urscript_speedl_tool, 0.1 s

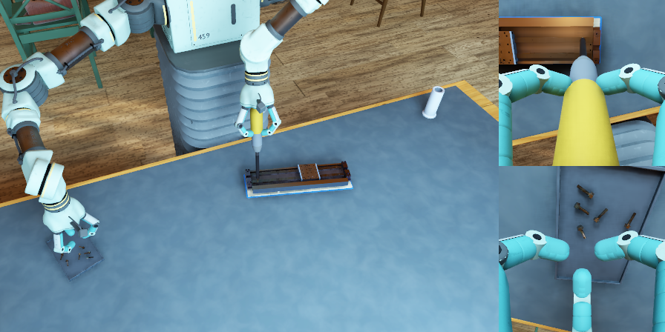R -450 946 620, 0 100 0, -95 0 -30, 26, tips 0 -21 132, 18 11 133, -18 11 132. L 21 812 876, 3 96 -29, -81 -15 -57, 24, tips 0 23 132, 17 -9 132, -16 -9 132. Base. Camera 986, 0 73 68, 100 0 0

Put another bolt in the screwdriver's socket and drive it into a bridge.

speedl(in_tool([0.000, 0.000, 0.000, 0.00, 0.00, 0.00]), a=5) # right
rq_move(208) # right
set_thumb([0.000, 0.000, 0.000]) # right
set_index([0.000, 0.000, 0.000]) # right
set_middle([0.000, 0.000, 0.000]) # right
speedl(in_tool([0.004, 0.000, -0.006, 0.00, 0.00, 0.00]), a=5) # left
rq_move(239) # left
set_thumb([0.000, 0.000, 0.000]) # left
set_index([0.000, 0.000, 0.000]) # left
set_middle([0.000, 0.000, 0.000]) # left
set_base([0.000, 0.000, 0.00])
